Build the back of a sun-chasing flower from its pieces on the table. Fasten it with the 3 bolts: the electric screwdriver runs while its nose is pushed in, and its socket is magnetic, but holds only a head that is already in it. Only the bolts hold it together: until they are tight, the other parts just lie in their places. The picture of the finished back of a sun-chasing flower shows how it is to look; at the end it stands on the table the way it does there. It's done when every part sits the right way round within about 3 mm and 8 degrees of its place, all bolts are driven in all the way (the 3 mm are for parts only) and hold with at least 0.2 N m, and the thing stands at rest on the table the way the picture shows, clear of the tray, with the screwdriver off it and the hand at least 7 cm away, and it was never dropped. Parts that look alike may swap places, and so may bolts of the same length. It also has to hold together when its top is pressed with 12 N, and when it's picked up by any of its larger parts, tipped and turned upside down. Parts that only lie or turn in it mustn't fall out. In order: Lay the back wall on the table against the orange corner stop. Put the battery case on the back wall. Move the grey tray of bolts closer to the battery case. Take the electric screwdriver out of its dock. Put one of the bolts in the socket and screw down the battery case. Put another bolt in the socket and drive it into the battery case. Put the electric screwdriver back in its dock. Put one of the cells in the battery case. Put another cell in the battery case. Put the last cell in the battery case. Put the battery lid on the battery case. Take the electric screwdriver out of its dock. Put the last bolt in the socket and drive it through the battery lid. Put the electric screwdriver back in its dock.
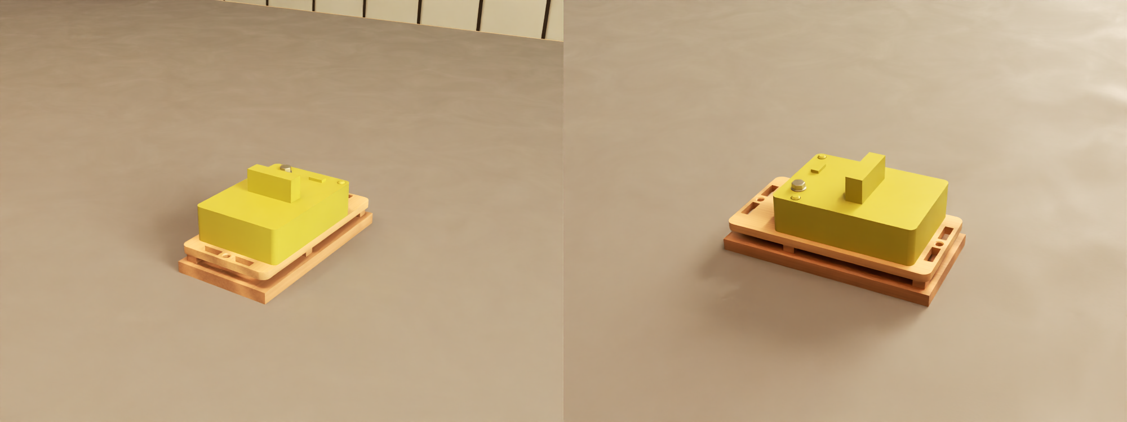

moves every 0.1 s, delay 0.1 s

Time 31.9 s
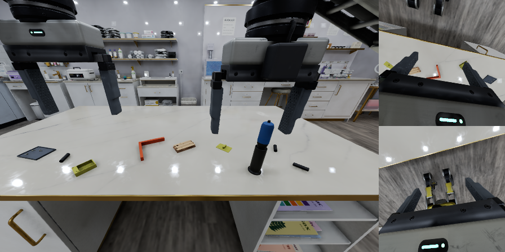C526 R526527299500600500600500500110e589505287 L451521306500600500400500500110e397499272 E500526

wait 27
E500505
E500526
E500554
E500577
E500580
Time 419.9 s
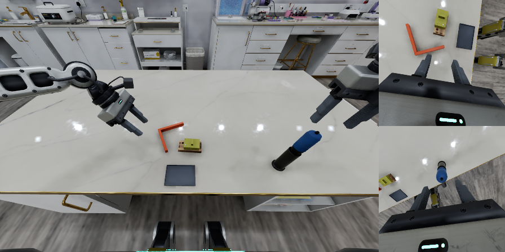C548 R589560306500600500597500474064e628525249 L458587325550586496493500400051e383526275 E500548

hold
hold
hold
hold
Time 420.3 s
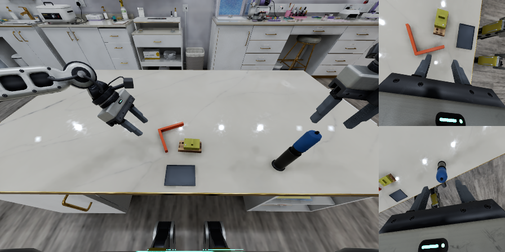C548 R589560306500600500597500474064e628525249 L458586325550586496493500400051e383526275 E500548

done
